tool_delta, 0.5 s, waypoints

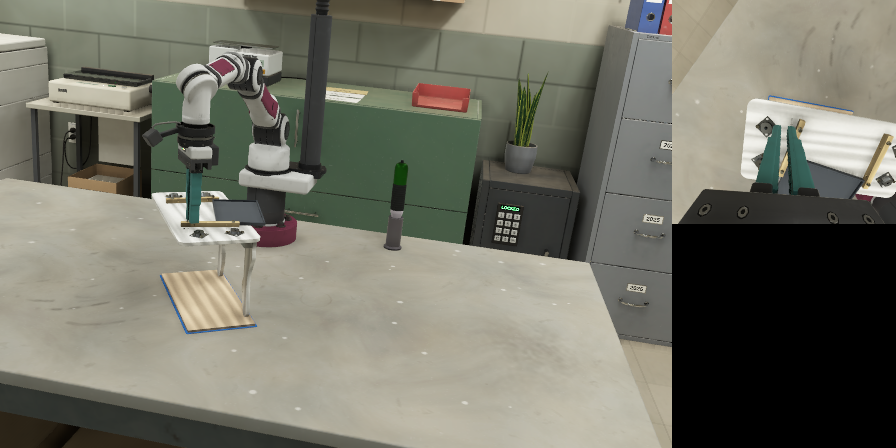R -229 447 1310, -1 100 1, -47 -1 88, 8. Camera 669, 3 32 95, 100 -9 0

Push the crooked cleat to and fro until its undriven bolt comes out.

R500500497500500587501
